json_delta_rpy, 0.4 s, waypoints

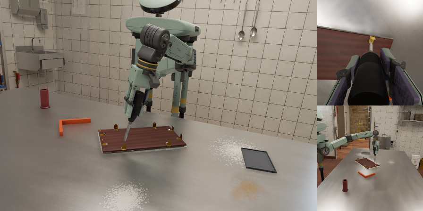R 816 181 157, 3 -22 -98, 76 -63 16, 34. Base. Camera 1494 492 403, -91 -30 -29, -34 94 8

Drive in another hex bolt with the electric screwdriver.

{"arm": {"position": {"x": 2.2, "y": -21.4, "z": -8.0}, "rotation": {"roll": 9.4, "pitch": 0.2, "yaw": 0.1}, "grip": 0.00}}
